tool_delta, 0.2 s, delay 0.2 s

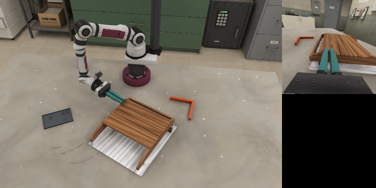R -102 904 901, 82 16 -55, -55 0 -83, 6. Camera 997, 0 69 72, 100 0 0

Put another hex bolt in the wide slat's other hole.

R500500500500500500515
